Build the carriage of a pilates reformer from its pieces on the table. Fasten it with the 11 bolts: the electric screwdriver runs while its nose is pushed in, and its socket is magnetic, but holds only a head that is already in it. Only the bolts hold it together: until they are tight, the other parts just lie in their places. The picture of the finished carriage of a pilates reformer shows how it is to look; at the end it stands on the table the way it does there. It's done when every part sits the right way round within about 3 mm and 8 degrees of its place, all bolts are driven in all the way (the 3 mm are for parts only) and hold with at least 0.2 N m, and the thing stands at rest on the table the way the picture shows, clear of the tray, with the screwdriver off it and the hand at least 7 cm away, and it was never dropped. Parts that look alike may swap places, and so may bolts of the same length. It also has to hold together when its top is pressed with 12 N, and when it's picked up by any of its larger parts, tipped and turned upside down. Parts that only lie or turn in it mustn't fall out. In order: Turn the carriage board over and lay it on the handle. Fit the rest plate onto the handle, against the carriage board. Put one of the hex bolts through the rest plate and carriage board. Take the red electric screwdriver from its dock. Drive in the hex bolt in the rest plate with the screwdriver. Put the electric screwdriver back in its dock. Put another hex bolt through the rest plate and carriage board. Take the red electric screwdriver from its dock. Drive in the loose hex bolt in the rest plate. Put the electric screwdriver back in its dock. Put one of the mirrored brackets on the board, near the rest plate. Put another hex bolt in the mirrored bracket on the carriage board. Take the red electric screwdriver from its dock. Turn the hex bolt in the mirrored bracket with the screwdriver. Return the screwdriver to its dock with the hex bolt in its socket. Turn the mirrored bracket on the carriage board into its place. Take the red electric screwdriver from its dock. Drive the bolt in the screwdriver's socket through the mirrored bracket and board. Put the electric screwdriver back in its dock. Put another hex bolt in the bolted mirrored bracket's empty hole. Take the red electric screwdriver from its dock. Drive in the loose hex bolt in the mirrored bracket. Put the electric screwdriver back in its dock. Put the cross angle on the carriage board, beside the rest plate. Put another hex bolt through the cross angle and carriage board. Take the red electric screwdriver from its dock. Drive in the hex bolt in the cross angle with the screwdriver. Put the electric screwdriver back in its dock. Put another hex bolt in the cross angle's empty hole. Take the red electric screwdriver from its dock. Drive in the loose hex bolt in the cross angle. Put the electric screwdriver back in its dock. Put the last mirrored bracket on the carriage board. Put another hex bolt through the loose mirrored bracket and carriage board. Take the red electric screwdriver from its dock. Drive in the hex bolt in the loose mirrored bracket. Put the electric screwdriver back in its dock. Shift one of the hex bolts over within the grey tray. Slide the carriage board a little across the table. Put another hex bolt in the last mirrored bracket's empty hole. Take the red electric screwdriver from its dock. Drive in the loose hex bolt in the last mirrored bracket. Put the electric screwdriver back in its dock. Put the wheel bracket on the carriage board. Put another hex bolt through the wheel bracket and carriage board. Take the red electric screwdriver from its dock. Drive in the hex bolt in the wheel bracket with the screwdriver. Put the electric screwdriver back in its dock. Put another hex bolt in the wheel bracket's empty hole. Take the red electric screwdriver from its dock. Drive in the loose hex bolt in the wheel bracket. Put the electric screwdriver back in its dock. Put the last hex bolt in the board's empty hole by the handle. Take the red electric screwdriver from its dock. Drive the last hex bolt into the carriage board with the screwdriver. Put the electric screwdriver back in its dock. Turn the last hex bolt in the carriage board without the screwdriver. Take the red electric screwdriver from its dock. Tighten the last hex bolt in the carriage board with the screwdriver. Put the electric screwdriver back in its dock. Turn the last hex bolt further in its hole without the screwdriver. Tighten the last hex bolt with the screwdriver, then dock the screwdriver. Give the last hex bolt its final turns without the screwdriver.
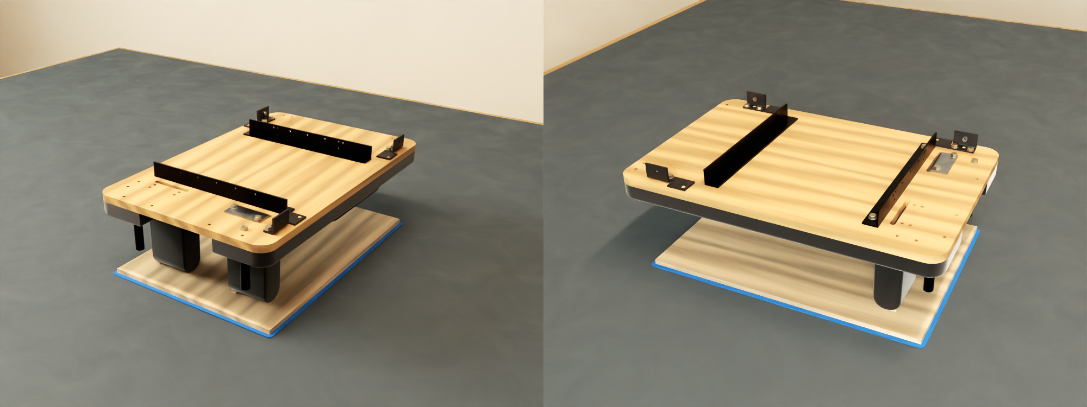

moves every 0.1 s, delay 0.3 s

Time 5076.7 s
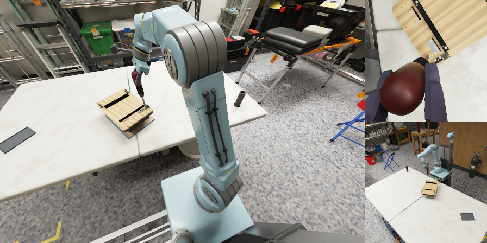C552 R448576372455587479456499590034e507524310

R504496499
hold
R502498499
hold
hold
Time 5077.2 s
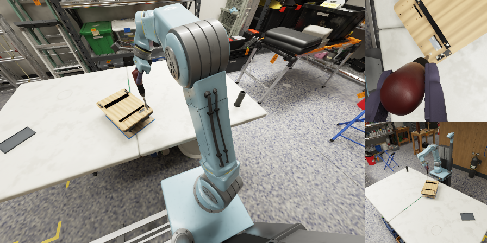C552 R450575371456587479457500590034e508524309

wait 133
R500494500
R500487500500500499500
R510483502501497499500
R522482505503492498500
R535487509505487498500
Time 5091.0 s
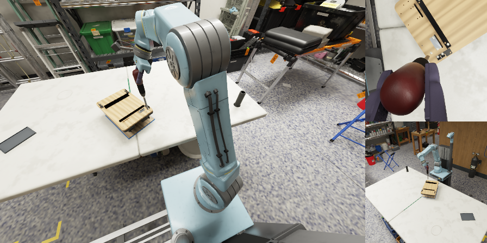C552 R450574371456587479457500590034e508524309

R544495510507483497500
R550500512507480496500
R553501512506479495500
R553502512505479495500
R554500511505478496500
